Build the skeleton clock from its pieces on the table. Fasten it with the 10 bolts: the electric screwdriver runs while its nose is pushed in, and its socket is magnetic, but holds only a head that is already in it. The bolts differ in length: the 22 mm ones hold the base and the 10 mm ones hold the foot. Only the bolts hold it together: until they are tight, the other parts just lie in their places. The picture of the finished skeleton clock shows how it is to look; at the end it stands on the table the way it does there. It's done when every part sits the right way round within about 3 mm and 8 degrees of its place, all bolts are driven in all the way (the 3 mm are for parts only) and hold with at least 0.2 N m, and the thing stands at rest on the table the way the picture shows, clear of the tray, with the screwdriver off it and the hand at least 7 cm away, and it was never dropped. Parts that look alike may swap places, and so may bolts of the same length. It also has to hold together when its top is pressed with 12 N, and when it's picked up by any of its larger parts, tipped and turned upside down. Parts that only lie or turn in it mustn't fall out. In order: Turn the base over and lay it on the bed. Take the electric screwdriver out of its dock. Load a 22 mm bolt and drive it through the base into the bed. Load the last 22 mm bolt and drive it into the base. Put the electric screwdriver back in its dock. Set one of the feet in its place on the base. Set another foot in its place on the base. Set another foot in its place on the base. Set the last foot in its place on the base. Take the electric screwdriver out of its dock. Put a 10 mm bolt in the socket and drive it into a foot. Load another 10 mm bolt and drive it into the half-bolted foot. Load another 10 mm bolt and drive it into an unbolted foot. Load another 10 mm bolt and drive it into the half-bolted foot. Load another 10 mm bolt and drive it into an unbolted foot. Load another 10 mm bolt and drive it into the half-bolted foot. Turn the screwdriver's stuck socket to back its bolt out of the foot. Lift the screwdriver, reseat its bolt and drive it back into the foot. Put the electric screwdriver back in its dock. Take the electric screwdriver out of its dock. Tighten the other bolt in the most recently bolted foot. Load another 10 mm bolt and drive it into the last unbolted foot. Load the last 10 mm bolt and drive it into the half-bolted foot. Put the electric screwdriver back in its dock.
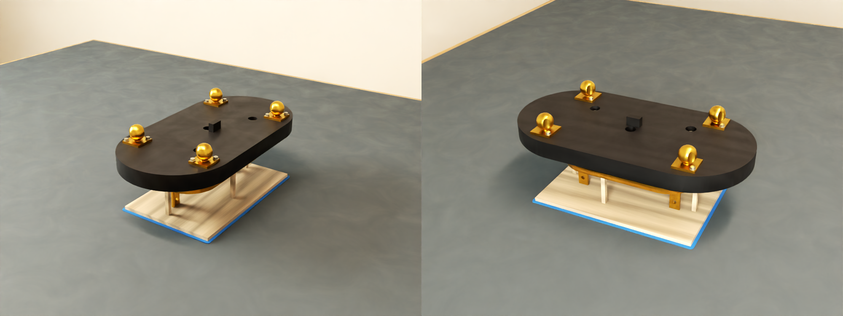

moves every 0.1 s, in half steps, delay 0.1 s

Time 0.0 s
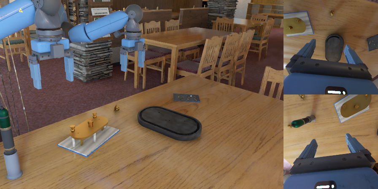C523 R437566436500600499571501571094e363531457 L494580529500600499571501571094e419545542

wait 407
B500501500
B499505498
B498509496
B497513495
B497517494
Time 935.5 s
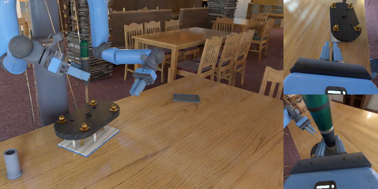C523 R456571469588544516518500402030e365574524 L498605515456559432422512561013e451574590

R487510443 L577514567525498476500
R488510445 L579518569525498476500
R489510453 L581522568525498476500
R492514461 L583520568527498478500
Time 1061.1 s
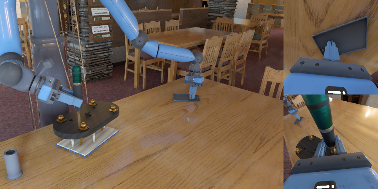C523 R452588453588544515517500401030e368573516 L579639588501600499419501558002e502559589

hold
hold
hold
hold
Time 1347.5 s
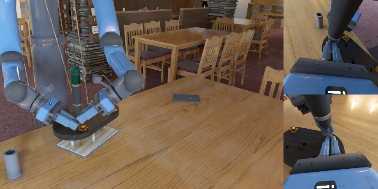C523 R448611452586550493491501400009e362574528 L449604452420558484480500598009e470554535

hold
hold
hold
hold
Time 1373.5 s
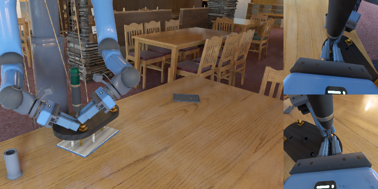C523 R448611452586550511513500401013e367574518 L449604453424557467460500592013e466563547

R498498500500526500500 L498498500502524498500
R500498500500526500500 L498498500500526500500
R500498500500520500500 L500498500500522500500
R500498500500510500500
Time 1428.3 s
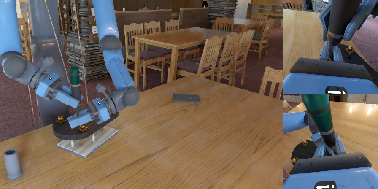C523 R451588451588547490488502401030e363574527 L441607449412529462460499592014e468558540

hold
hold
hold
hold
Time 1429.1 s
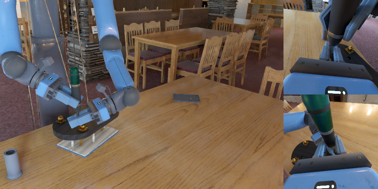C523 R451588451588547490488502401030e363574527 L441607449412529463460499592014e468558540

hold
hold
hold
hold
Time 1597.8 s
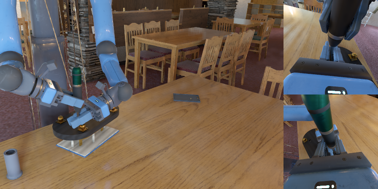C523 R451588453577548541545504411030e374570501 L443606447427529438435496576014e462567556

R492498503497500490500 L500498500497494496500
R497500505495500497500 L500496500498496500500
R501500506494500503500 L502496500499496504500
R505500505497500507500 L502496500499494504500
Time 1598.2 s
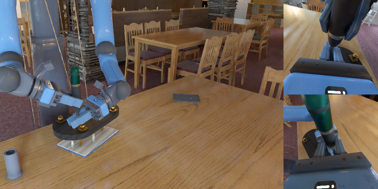C523 R451588453578547540545502411030e373570502 L443606447430529435432498573014e461568558

R505498503499500506500 L504498499501494504500
R500498502500498502500 L502498500502496502500
R494496501501498496500 L500500498502494498500
R490496502501500492500 L500500498501494494500
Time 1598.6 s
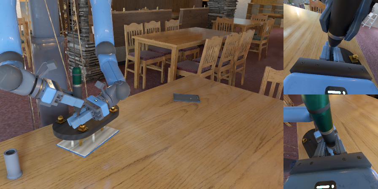C523 R451588453578548541545503411030e374570502 L443606447432529433429496570014e460569560

R491496505498500490500 L500500500499494496500
R495498507497498496500 L502498500498496500500
R501498508496498503500 L504496499499496504500
R505498507497498507500 L504496499501494506500
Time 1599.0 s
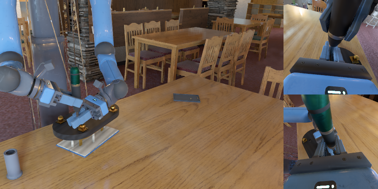C523 R451588453579547540545502411030e373570503 L443606447435529430426498568014e459569562

R507498505499498506500 L504496499501494504500
R500498502502498502500 L504498497502494500500
R494498501503500495500 L502498498502494498500
R490498503501500492500 L500498498501494496500
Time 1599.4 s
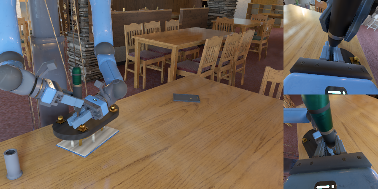C523 R451588453578548541545503411030e374570502 L443606446437529428424496564014e459570563

R491496505498500490500 L500498498499494496500
R497498507497498496500 L502498498498494500500
R503498506496498503500 L502496498499494504500
R507500503497498505500 L504498497499494506500
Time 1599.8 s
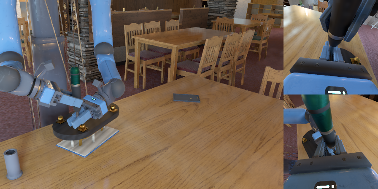C523 R451588453578547540545502411030e373570503 L443606446441529425421498561014e457571565

R506500501499500506500 L504500497501496504500
R500498500500500500500 L502500498502494500500
R494498499501500494500 L502500498501494496500
R492498499501498492500 L502500498501494496500
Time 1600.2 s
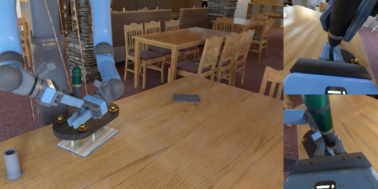C523 R451588453578548541545503411030e374570502 L444606446444529423419496558014e457571566

R492496501499498492500 L502500500499494496500
R497498505495500497500 L502498500498494500500
R501498506494500503500 L504498499497494505500
R505498503497500505500 L504498499499494506500
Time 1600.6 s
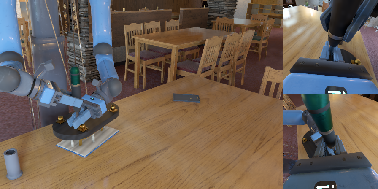C523 R451588453578547540545502411030e373570502 L444606446447529420416498555014e456571568

R506498501499500506500 L504498499
R502498500500498502500 L502498498502494502500
R496496499501498494500 L500498498502494498500
R492496501500500490500 L500500500501494494500
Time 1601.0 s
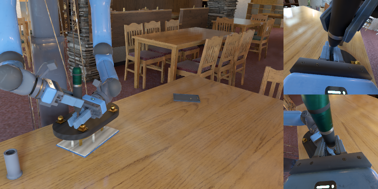C523 R451588453577548541545504411030e374570501 L444606446450529418414495551014e456572569

R492496503498500490500 L502498500499494496500
R497498507495500497500 L502498500498494500500
R503498508494500501500 L504498499499494504500
R507498505497500505500 L504500499501494506500
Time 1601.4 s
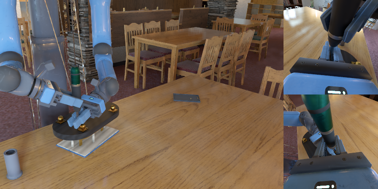C523 R451588453578547540545502411030e373570502 L444606446453529416412498548014e455572570

R506498501501498506500
R500498500502498500500 L502500498502496502500
R496498499501500494500 L500500498502494498500
R494498501501500494500 L500500498501494496500
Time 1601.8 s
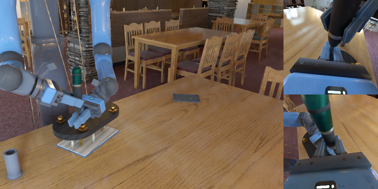C523 R451588453578548541545503411030e374570502 L445606445456529415411495545014e455572571

R494500503501500494500 L502500500500494498500
R498500502502500498500 L502500500500496500500
R502500500 L502500500502498502500
R502500500502498500500
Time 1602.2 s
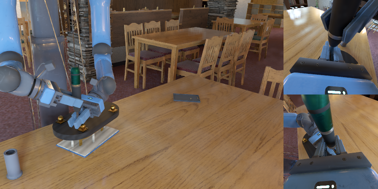C523 R451588453578547541545503411030e374570502 L445606445459530414409497542014e454572572

L502500500500500502500
hold
hold
hold
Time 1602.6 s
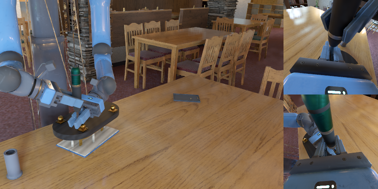C523 R451588452578547542545504411030e374569501 L445606445459530414409496542014e454572572

hold
hold
L502500500500500500515
L502500500500500500505
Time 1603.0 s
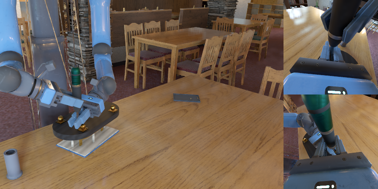C523 R451588453578547542545504411030e374569501 L445606445459530414409496542014e454572572

hold
hold
hold
hold
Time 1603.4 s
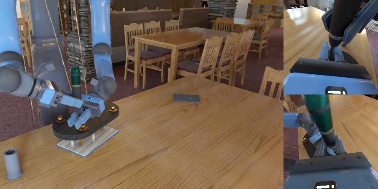C523 R451588452578547542546504411030e374569501 L445606445459530414409496542019e454572572

L498500502
hold
L498500502500506500500
L496502503500520500500
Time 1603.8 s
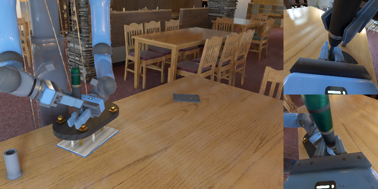C523 R451588452578547542545504411030e374569501 L445606445459530414409496542019e454572572

L494500503500530500500
L493498505500532500500
L493500507502532500500
L493500507502532500500
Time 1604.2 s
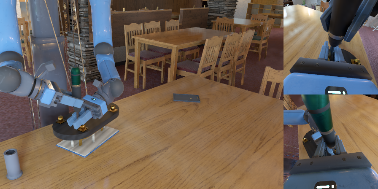C523 R451588452578547542546504411030e374569501 L444606446441530425420496560019e457571566

L493498505500532500500
L493500505500532500500
L495498505500526500500
L497498505500514500500
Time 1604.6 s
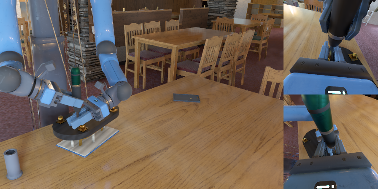C523 R451588452578547542545504411030e374569501 L442606447425530440437496577019e462567556

hold
hold
L500498500500500500481
hold
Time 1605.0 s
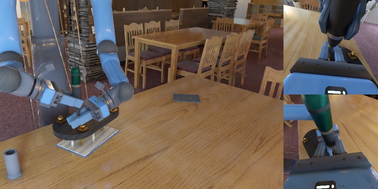C523 R451588453578547542545504411030e374569501 L442606448423530443440497580019e463566553

hold
hold
L500500500
hold
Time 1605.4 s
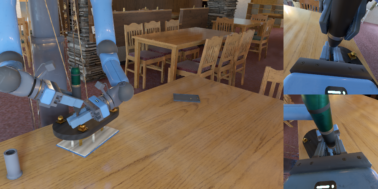C523 R451588452578547542546504411030e374569501 L442606447423530443440496580014e463566553

hold
hold
hold
hold
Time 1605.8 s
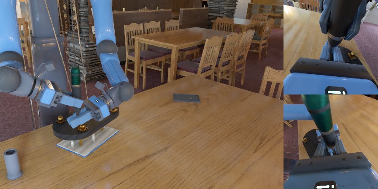C523 R451588452578547542545504411030e374569501 L442606447423530443440496580014e463566553

hold
hold
hold
hold
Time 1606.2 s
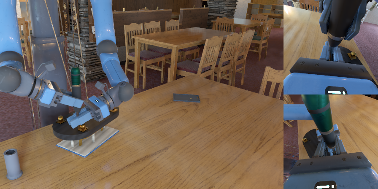C523 R451588453578547542545504411030e374569501 L442606447423529443440496580014e463566553

hold
hold
hold
hold
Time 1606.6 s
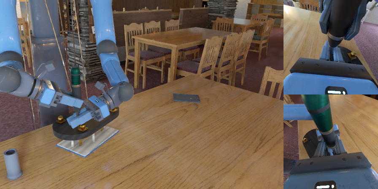C523 R451588453578547542546504411030e374569501 L442606447423530443440496580014e463566553

hold
hold
hold
hold
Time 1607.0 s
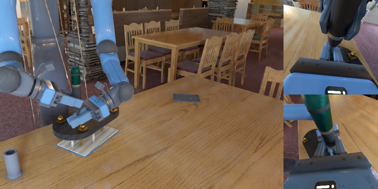C523 R451588452578547542545504411030e374569501 L442606447423530443440496580014e463566553

hold
hold
hold
hold
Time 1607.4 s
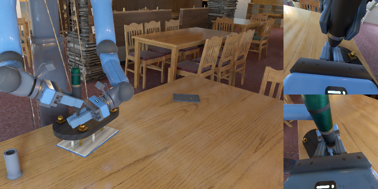C523 R451588453578547542546504411030e374569501 L442606447423529443440496580014e463566553

hold
hold
hold
hold
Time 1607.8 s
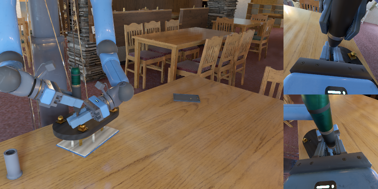C523 R451588452578547542545504411030e374569501 L442606447423530443440496580014e463566553

hold
hold
hold
hold
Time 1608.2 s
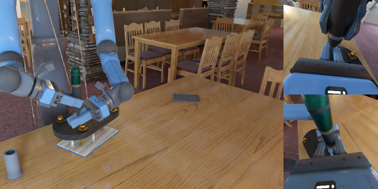C523 R451588452578547542545504411030e374569501 L442606447423530443440496580014e463566553

hold
hold
hold
hold
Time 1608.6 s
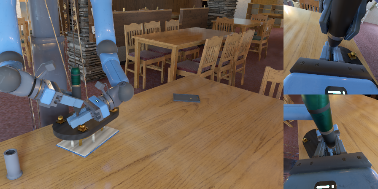C523 R451588452578547542545504411030e374569501 L442606447423530443440496580014e463566553

hold
hold
hold
hold
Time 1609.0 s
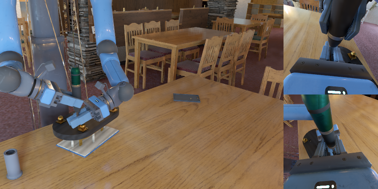C523 R451588452578547542545504411030e374569501 L442606447423530443440496580014e463566553

hold
hold
hold
hold
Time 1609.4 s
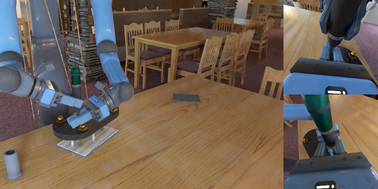C523 R451588452578547542546504411030e374569501 L442606447423530443440496580014e463566553

hold
hold
hold
hold
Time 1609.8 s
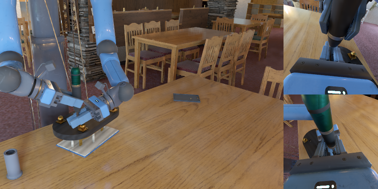C523 R451588452578547542545504411030e374569501 L442606447423530443440496580014e463566553

hold
hold
hold
hold
